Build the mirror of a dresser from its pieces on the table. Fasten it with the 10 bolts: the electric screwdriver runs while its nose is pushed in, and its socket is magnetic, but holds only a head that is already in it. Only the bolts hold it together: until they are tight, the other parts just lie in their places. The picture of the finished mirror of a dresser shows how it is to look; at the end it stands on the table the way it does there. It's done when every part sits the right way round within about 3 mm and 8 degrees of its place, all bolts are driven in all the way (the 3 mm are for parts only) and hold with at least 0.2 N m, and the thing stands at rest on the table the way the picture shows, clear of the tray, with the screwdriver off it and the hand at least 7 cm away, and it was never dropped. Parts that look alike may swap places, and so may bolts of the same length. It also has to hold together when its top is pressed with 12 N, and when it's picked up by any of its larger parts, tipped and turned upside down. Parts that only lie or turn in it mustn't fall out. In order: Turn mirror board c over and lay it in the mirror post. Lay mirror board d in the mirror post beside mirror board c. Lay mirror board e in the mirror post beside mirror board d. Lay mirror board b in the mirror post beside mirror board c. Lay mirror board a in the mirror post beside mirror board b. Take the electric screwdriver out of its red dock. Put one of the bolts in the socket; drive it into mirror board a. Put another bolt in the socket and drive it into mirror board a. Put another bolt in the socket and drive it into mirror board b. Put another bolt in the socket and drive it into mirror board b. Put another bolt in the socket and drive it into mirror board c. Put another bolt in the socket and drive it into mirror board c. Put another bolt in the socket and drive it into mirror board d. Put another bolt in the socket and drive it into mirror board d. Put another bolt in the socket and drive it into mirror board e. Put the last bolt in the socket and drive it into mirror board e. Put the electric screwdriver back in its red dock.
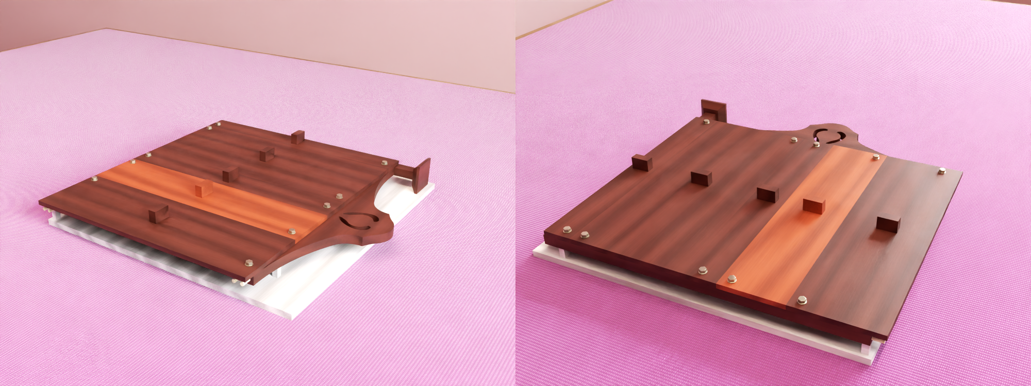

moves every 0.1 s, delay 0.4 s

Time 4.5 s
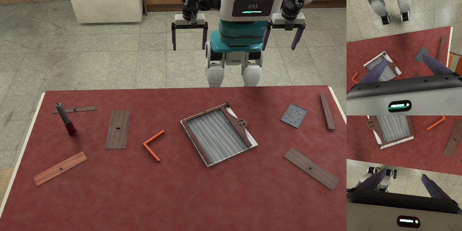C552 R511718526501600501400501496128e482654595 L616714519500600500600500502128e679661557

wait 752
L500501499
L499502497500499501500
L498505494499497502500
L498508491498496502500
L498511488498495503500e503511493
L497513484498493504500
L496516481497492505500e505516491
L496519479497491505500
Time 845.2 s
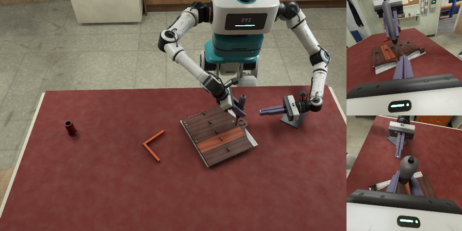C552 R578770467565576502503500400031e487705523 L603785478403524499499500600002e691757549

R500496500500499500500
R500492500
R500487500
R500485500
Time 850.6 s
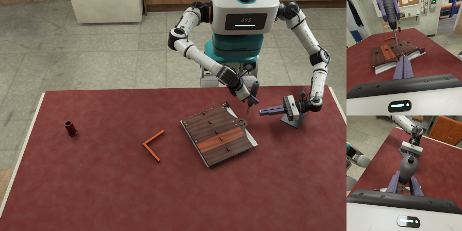C552 R592752474562576520531500405031e498699519 L603785478403524499499500600002e691757549

R506500502
R501499500500500499500
hold
hold
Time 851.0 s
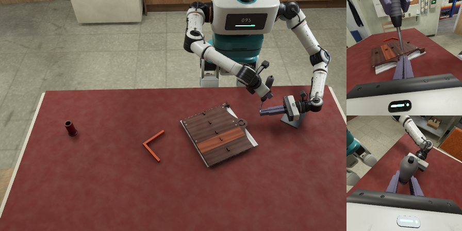C552 R606749479557576531548500412031e516699514 L604785478403524499499500600002e691757549

hold
hold
hold
hold
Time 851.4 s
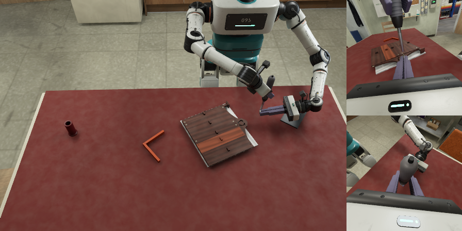C552 R607749480558576531548499412031e517700514 L603785478403524499499500600002e691757549

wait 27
R500501500
R500504500
R500505500
R500504500 L500499500
R500503500
R499503500
hold
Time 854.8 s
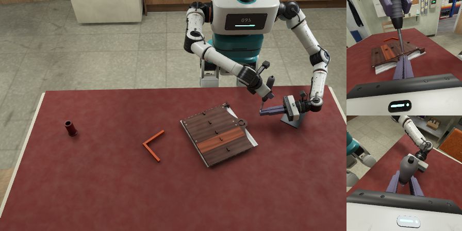C552 R607750480558576531548499412031e517700514 L603785478403524499499500600002e691757549

R500500500
R500500500
hold
R500501500
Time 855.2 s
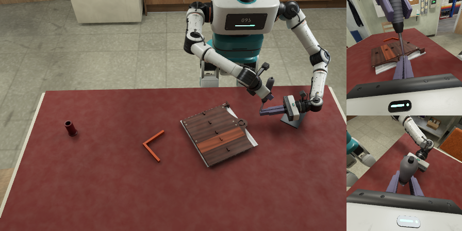C552 R607753480558576531548499412031e516701514 L603785478403524499499500600002e691757549

hold
R500501500
hold
hold
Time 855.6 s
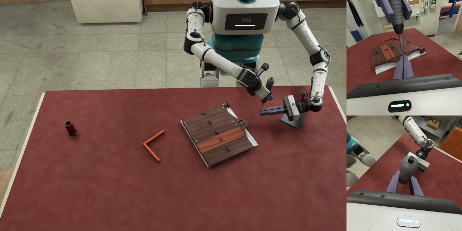C552 R607753479558576531548499412031e516702514 L603785478403524499499500600002e691757549

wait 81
L500500500500500500514
L500500500500500500507
hold
hold
hold
hold
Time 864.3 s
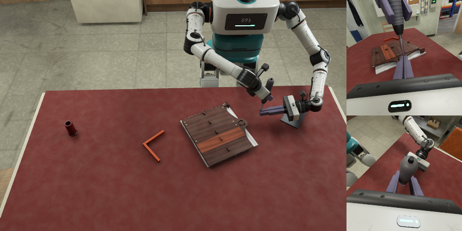C552 R607754479558576531548499412031e517702514 L603785478403524499499500600002e691757549

hold
R494498500 L506499501
R487498499500501500500 L513498501500499498500
R478498494500504500500 L517498502500497491500e520483506
R471499487500508500500 L517500503501494482500
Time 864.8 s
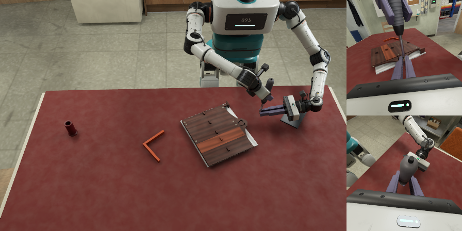C552 R607754479558576531548499412031e516702514 L603785478403524499499500600008e691757549

R464499481500512500500 L519502504502492475500
R460500477500515500500 L520503506502492473500
R458501475500516500500 L522502507503492472500
R458501475500516500500 L523502507505491472500
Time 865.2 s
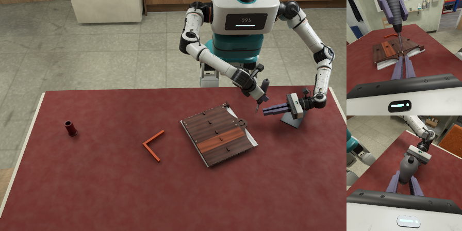C552 R600754477559576528544499410031e511702515 L609784479406534495495500600008e695753551

R457501475500516500500e474496512 L523501507506491472500
R457501475500516500500 L523501508507491472500
R457501475500516501500 L523500508508489473500
R457500474500516501500 L523499507509486475500
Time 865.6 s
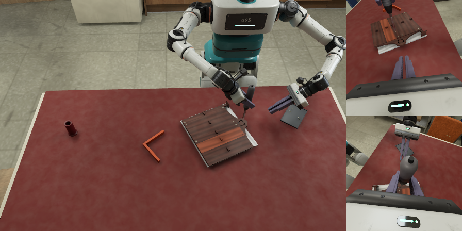C552 R582754467564576514522499402031e497701519 L618785482429569487482501598008e706738553

R457500474500516500500 L522499507509481479500
R456501475500516500500 L519500507509477482500
R456502475500516500500 L516501507508475487500
R457502475500516500500 L513502506507473491500
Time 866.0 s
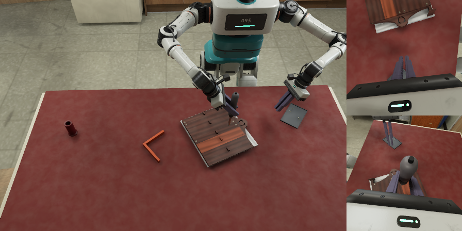C552 R566755457565576500500500400031e486700524 L627785485460591487469500595008e705729547

R458502476500515501500 L512502506507471493500
R459503476500515501500 L511501506508471494500
R467510482500512500500 L510501507508472495500
R480518490499507500500 L510501507508472495500
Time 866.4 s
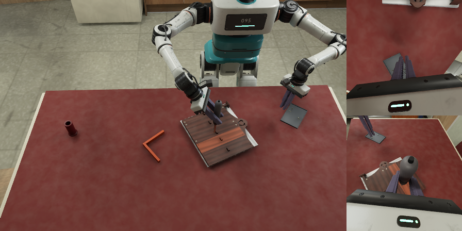C552 R546756446563576484476500403031e479701528 L635785488490599492440501580008e700725540

R491518496499503500500 L510501507509472496500
R497515499 L509502507509472498500
R500508500 L508501507509471499500
L508500507509471499500
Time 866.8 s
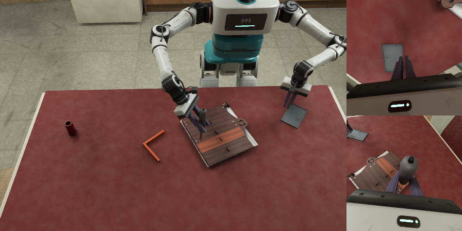C552 R529758436558576471456500410031e477703530 L640785490501600501412500547008e697725537

L507500507509472501500
L507501507509472502500
L507501507509472502500
L506500506508472503500
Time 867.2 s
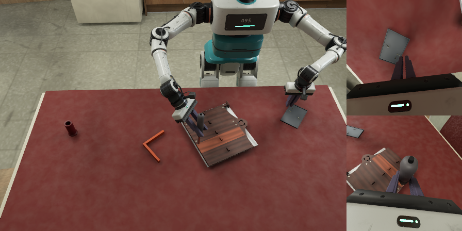C552 R527766435558576469453499412031e476706530 L644786493500598518400500499008e696726536

L506502505507473504500
L505506504507474505500
L503514502505480504500
L501523501503488503500
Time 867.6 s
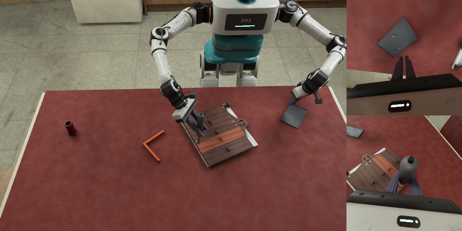C552 R527765435558576469453499411031e476706530 L647786496489595528408501461008e699727538

L501524501
L501519501500499500500
L500510500
hold
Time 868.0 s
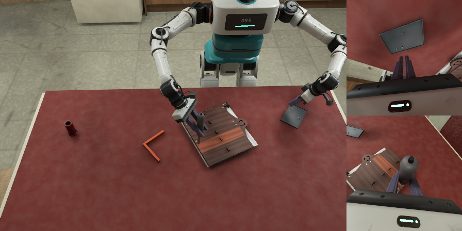C552 R527765435558576469453499411031e476706530 L649791497471591530430501429008e703729544

hold
hold
hold
hold
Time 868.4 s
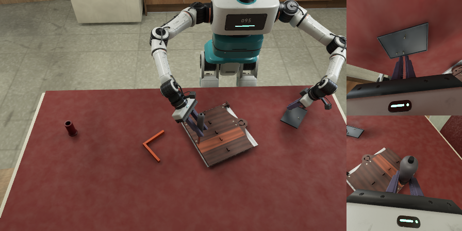C552 R527765435558576469453499411031e476706530 L649798498470591529432501427008e703732546

hold
hold
hold
hold
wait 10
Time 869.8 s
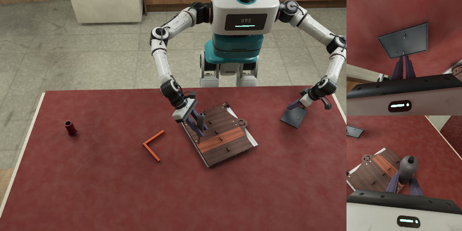C552 R527765435558576469453499411031e476706530 L649797498470591529432501427008e703732546

hold
hold
hold
hold
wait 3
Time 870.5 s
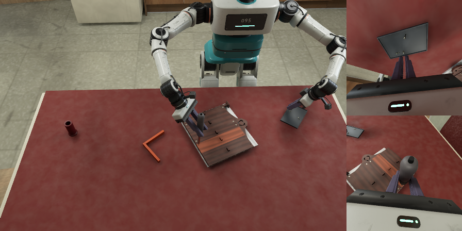C552 R527765435558576469453499411031e476706530 L649797498470591529432501427008e703732546

hold
hold
hold
hold
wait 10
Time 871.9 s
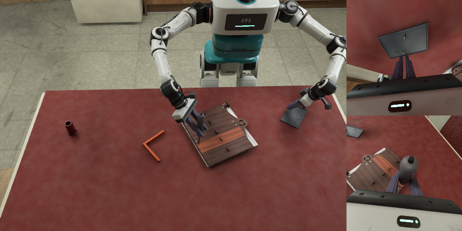C552 R527765435558576469453499411031e476706530 L649797498470591529432501427008e703732546

hold
hold
hold
hold
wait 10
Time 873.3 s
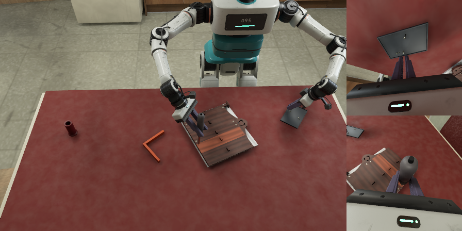C552 R527765435558576469453499411031e476706530 L649797498470591529432501427008e703732546

hold
hold
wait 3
L500501501
R500501500 L500505501
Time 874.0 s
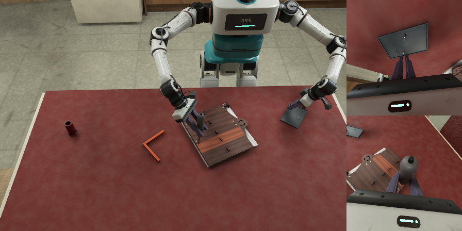C552 R527765435558576469453499411031e476706530 L649797498470591529432501427008e703732546

R500503500 L500508500
R500503500 L500509500
R500501501 L500509500
R500501501 L500507500
L500505500
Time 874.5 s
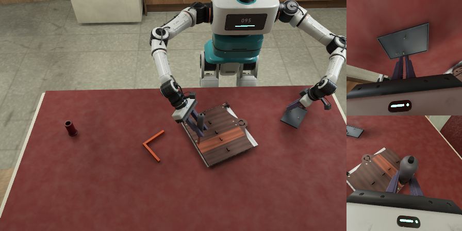C552 R527766435558576469453499411031e476706530 L649799498470591529432501427008e703733546

R499501500
L500501500500500500497
R500502500
R500503500
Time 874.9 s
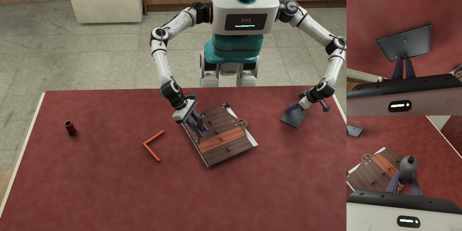C552 R527767435558576469453499411031e476707530 L649802498470591529432501427008e703734546

R500502500 L500501501500500500497
hold
hold
L500501501500501500506
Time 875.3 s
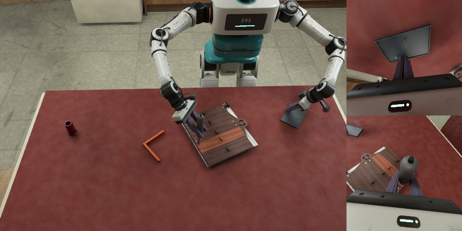C552 R527768435558576469453500411031e476707530 L649802497470591529432501427003e703734546

hold
L500501501500500500500
hold
hold
